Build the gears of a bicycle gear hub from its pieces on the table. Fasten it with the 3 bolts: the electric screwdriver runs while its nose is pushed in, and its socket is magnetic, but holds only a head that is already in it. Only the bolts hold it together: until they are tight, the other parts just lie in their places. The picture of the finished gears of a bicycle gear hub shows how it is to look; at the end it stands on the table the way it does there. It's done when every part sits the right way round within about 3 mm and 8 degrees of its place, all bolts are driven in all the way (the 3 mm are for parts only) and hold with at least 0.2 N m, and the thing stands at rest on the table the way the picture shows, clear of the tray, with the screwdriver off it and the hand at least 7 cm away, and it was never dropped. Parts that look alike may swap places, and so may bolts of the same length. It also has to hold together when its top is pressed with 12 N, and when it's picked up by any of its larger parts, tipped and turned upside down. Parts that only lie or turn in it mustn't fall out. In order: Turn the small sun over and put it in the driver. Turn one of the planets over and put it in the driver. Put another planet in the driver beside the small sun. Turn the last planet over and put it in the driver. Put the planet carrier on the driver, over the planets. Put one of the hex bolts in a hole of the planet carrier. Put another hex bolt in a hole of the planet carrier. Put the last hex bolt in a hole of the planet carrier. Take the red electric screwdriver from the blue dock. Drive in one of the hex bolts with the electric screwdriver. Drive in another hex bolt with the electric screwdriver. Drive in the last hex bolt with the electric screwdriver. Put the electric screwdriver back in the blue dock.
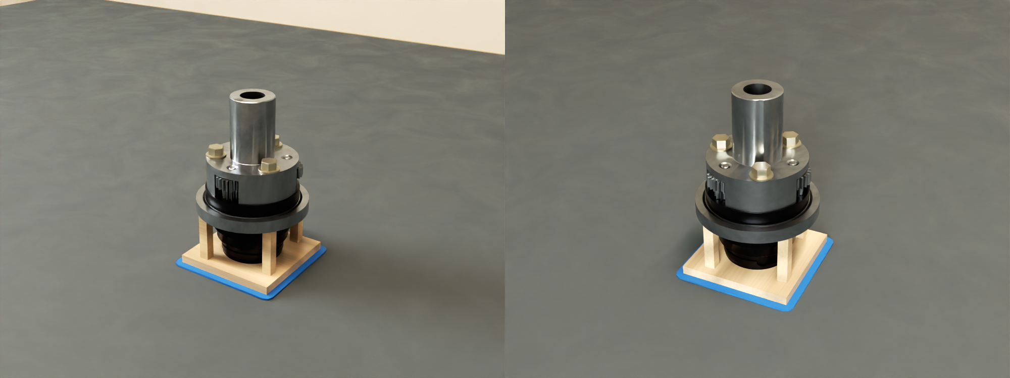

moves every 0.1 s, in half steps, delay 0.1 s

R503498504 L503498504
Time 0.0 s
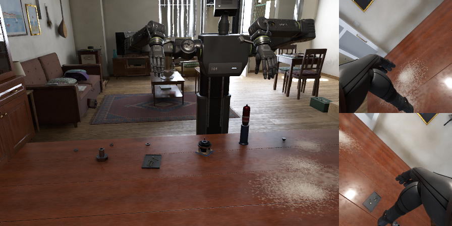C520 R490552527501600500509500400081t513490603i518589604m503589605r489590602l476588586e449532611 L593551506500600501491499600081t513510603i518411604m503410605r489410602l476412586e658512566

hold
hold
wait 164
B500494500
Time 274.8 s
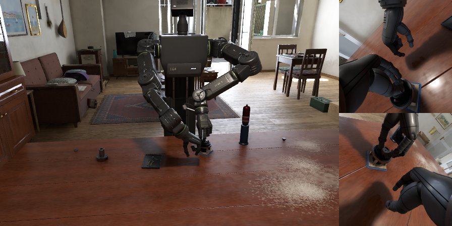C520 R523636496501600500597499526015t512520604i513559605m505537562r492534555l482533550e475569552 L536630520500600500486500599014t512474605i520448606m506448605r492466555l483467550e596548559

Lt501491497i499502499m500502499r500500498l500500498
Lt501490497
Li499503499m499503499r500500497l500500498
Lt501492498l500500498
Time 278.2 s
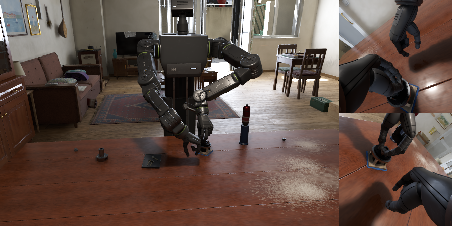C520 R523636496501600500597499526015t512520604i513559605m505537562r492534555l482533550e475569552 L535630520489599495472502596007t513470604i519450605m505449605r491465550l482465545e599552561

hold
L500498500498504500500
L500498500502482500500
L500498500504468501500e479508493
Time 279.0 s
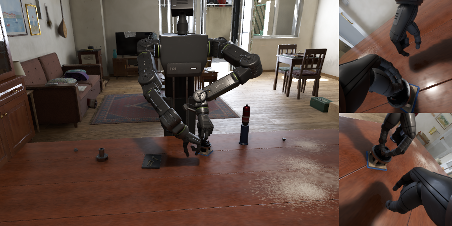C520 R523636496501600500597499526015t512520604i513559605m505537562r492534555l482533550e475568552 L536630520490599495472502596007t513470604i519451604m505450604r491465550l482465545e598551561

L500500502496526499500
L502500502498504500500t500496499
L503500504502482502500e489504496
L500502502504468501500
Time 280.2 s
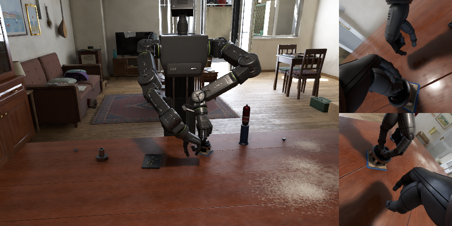C520 R523636496501600500597499526015t512520604i513559605m505537562r492534555l482533550e475568552 L535631520497600498478502597006t513469604i519450605m505450605r491465550l482465545e596550560

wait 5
Lt500499500i500501500m500501500
Lt500501500i500499500m500499500
Lt500501500
Lt500502500i500498500m500498500
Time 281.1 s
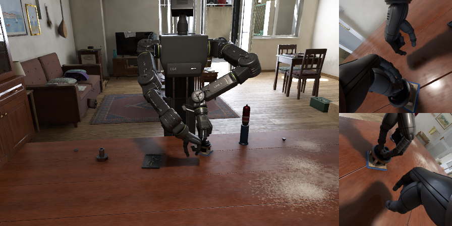C520 R523636496501600500597499526015t512520604i513559605m505537562r492534555l482533550e475568552 L535631520497600498478502598007t513470604i520450605m505450604r491465550l482465545e596550560

Lt500503500i500497500m500497500
Lt500504500i500496500m500496500
hold
Lt500503500m500499500r500501503l500501502
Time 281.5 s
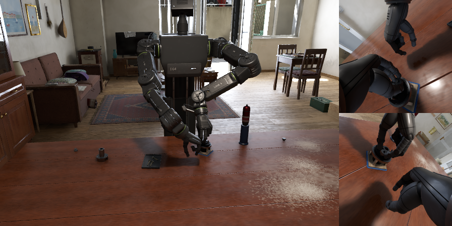C520 R523636496501600500597499526015t512520604i513559605m505537562r492534555l482533550e475568552 L535631520497600498478501598014t512473604i520446605m505446604r491465550l482465545e596550560

Lt500503500r500501504l500501503
Lm500500501r500501504l500501503
Ll500501503
hold
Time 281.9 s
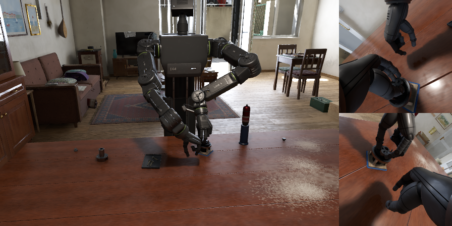C520 R523636496501600500597499526015t512520604i513559605m505537562r492534555l482533550e475568552 L535631520497600498478502598018t512476604i520445605m505445605r491466554l482467549e596550560

L500496500
L500494502
L502488502
L504484501r501500501
L506480501
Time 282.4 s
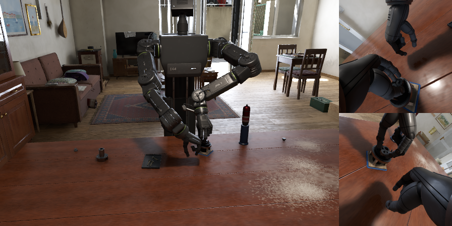C520 R523636496501600500597499526015t512520604i513559605m505537562r492534555l482533550e475568552 L536630520497600498478502598018t512476604i520445605m505445605r491467554l482467550e596550560

L509478503r500500501
L509480505
L509484505
L507490503
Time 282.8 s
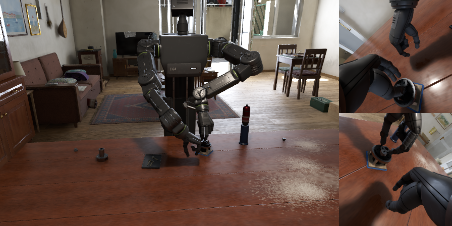C520 R523636496501600500597499526015t512520604i513559605m505537562r492534555l482533550e475568552 L537626520497600498478502598018t512476604i520445605m505445605r491467555l482467550e599548560

hold
hold
L500498502
hold
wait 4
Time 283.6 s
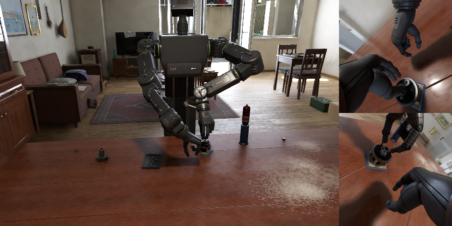C520 R523636496501600500597499526015t512520604i513559605m505537562r492534555l482533550e475568552 L538626520497600498478501598018t512476604i520445605m505445605r491467555l482467550e599547560

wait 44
L500498502500502500500
L512500502502508498500e509490503
L524502500502512498500
L536508500503518495500
L542516499503520495500
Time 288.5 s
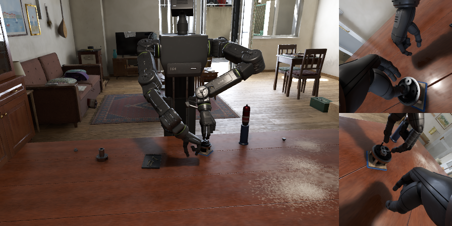C520 R523636496501600500597499526015t512520604i513559605m505537562r492534555l482533550e475568552 L540626520498600499482501598018t512476604i520445605m505445605r491467555l482467550e601546561

L532520499501516496500
L520522499
L506516499
L500510500
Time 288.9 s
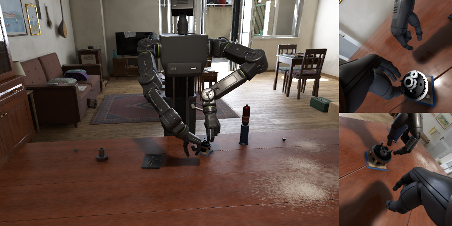C520 R523636496500600500597499526015t512520604i513559605m505537562r492534555l482533550e475568552 L545630520500600500490500600018t512476604i520445605m505445605r491467555l482467550e605546563

L496504499
hold
L494500499
hold
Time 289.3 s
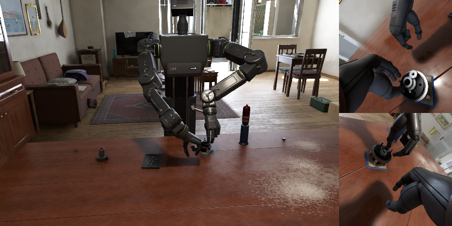C520 R523636496501600500597499526015t512520604i513559605m505537562r492534555l482533550e475568552 L545630519500600500490500600018t512476604i520445605m505445605r491467555l482467550e604547563

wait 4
L501500504
hold
L505496507e502492500
L505488507
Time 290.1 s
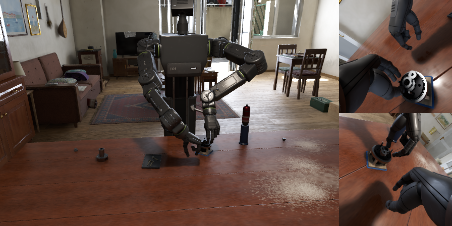C520 R523636496501600500597499526015t512520604i513559605m505537562r492534555l482533550e475568552 L544631519500600500490500600018t512476604i520445605m505445605r491467556l482467550e604547563

L506474509
L502464512
L502462514
L502466514
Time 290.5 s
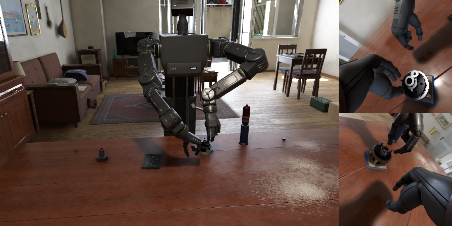C520 R523636496501600500597499526015t512520604i513559605m505537562r492534555l482533550e476568552 L545628520500600499491501600018t512476604i520445605m505445605r491467556l482467550e605545563

L502478510
hold
L499496504
hold
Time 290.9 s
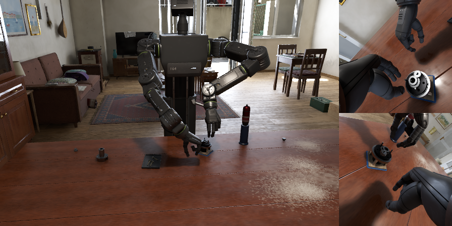C520 R523636496501600500597499526015t512520604i513559605m505537562r492534555l482533550e476568552 L546624522500600499490501600018t512476604i520445605m505445605r491467556l482467550e607542563

hold
hold
L500498502
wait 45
L498502500
L497510494
L496520490
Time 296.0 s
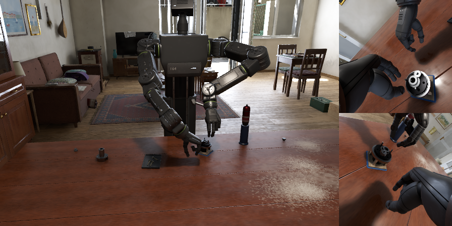C520 R523636496501600500597499526015t512520604i513559605m505537562r492534555l482533550e476568552 L546623522500600500490500600018t512476604i520445605m505445605r491467556l482467550e607542563

L496530489e485516492
Re502500500 L496534490
L497528494
L498520498500500500500
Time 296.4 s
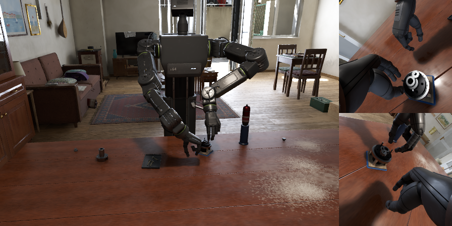C520 R523636496500600500597500526015t512520604i513559605m505537562r492534555l482533550e475569552 L545628520500600500491500600018t512476604i520445605m505445605r491467556l482467550e605545563

L496512501
hold
L494502501
L494500501
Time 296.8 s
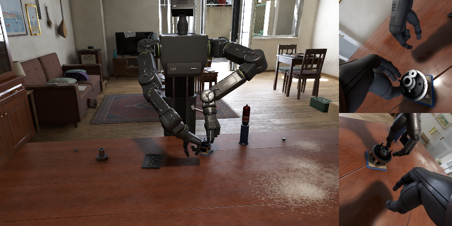C520 R523636496500600500597500526015t512520604i513559605m505537562r492534555l482533550e475568552 L545631520500600500491500600018t512476604i520445605m505445605r491467556l482467550e604546562

hold
L496498503
hold
hold
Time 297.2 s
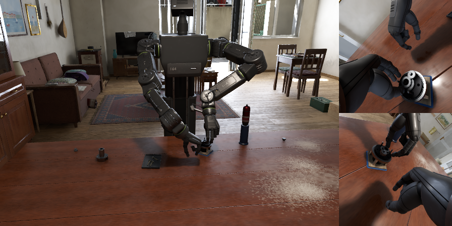C520 R523636496500600500597499526015t512520604i513559605m505537562r492534555l482533550e475568552 L544631519500600500491500600019t512476604i520445605m505445605r491467556l482467550e603546562

L500498502
L503496504t501500500
L505492503
L505486505
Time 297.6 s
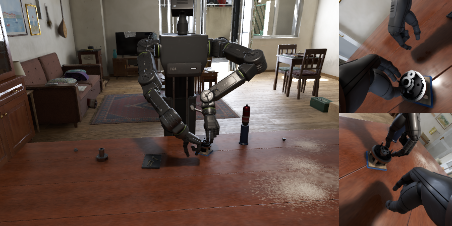C520 R523636496501600500597499526015t512520604i513559605m505537562r492534555l482533550e475568552 L544631520500600500491500600019t512477604i520445605m505445605r491467556l482467550e603546562

L506476509
L504466513
L503464516
L502470514
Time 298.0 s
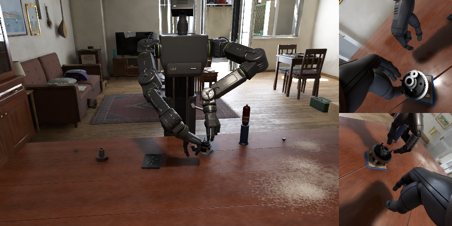C520 R523636496501600500597499526015t512520604i513559605m505537562r492534555l482533550e475568552 L545628521500600500491500600019t513477604i520445605m505445605r491467556l482467550e605545563

L500480510
L501490506
hold
hold
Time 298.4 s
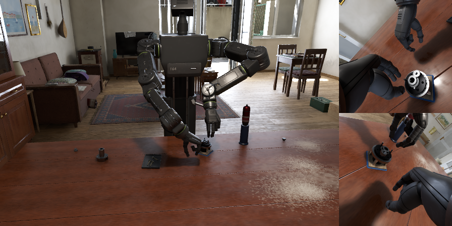C520 R523636496501600500597499526015t512520604i513559605m505537562r492534555l482533550e475568552 L545624522500600500491500600019t513477604i520445605m505445605r491467556l482467550e607542563

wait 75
L500492502
L505484503
L517468503498502498500
L531456505495502495500t500503500i500496500m500496500e527464514
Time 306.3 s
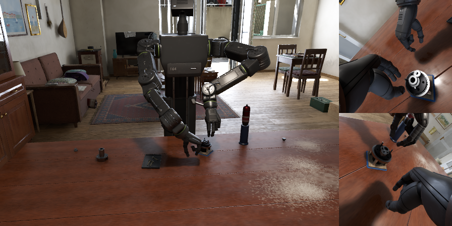C520 R523636496501600500597499526015t512520604i513559605m505537562r492534555l482533550e475568552 L546623522500600500491500600019t513477604i520445605m505445605r491467556l482467550e607542563

Re506498499 L554442507492504491500
L575432510490506488500t500503500
L589426511487508486500
L599422512487508484500e576444566
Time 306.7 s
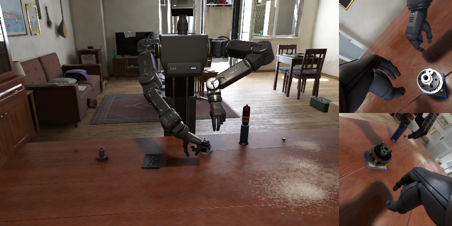C520 R523636496500600500597499526015t512520604i513559605m505537562r492534555l482533550e475568552 L555613523505600495493505600025t513479604i520441605m505442605r491467556l482467550e617534570

Re506498501 L604418515485508484500
L604416517485508482500
L605420519485508482500e582480602
L607430518485508482500
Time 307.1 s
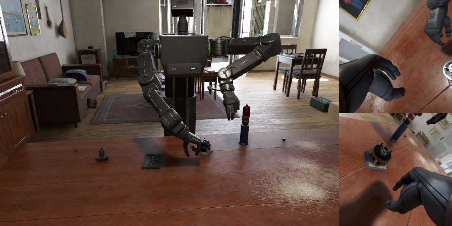C520 R523636496501600500597499526015t512520604i513559605m505537562r492534555l482533550e475568552 L570602524512598487498513599026t513480604i520441605m505441605r491467556l482467550e627527579

L610444514485508482500e575524621
Re504498499 L613460511484510480500
L616484513484510480500e555550622
Re514488502 L618506516484508480500
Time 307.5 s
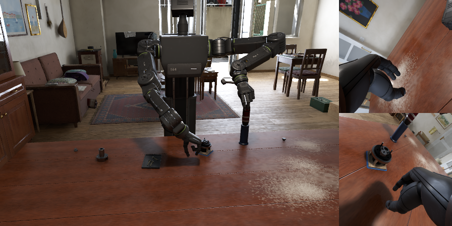C520 R523636496500600500597500526015t512520604i513559605m505537562r492534555l482533550e474569552 L588592526520595478505521598026t513480604i520441605m505441605r491467556l482467550e640528598

L617534519483508481500
L615550519483508481500e522544596
Re508496501 L611566520485508482500
L607572518485508482500
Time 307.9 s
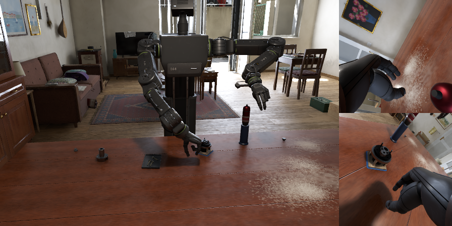C520 R524636496500600500597500526015t512520604i513559605m505537562r492534555l482533550e475568552 L607595528528590468512530595026t513480604i520441605m505441605r491467556l482467550e646535616

L600576516485510482500
L595578512485510484500e500524524
Re504498499 L595580510485510484500
L597580508485508484500
